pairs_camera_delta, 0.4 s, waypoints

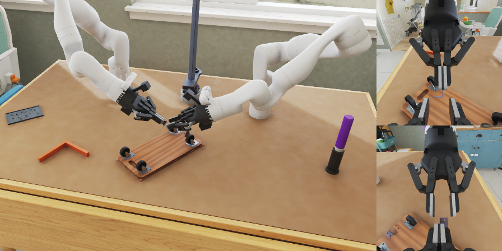R -109 -27 1219, 80 57 20, -22 58 -79, 0. L -47 -10 1207, -87 27 42, 21 -56 80, 29. Camera 868, 0 -82 -57

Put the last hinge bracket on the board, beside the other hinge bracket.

R: position x=+3 y=+1 z=+6 rotation rx=-1.6 ry=-3.4 rz=+1.6 | L: position x=+78 y=-15 z=-24 rotation rx=-1.1 ry=+3.1 rz=-3.9 grip=+33
